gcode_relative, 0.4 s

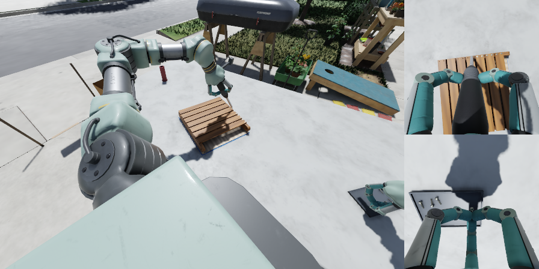R 646 -259 791, 0 0 -100, -52 86 0, 0, tips 0 -7 132, 7 4 132, -7 4 133. L 547 458 959, 50 -15 -86, 13 -96 24, 27, tips 0 22 132, 18 -13 133, -18 -10 132. Base. Head 50 50. Camera 76 61 1351, 41 49 -77, 77 -64 0

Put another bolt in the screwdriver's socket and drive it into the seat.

T2 G91 G1 X-2.2 Y0.6 Z-2.8 A-0.6 B0.5 C-0.7 S12.6
